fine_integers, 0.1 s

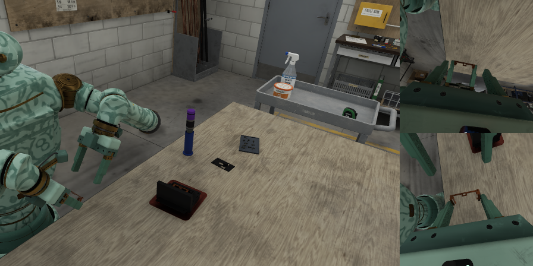R 442 -22 183, -1 56 -83, 100 3 1, 64. L 443 45 232, 1 -56 -83, 100 1 1, 80. Base. Camera 1038 -373 784, -43 75 -50, 84 54 9
44233,-2214,18346,-18505,-19131,-5787,6409,44303,4548,23217,18703,18873,-5677,8037,0,0,0

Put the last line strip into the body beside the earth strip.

44085,-1524,18751,-18522,-18974,-5932,6025,44131,4115,23540,18688,18746,-5872,8037,0,3,0
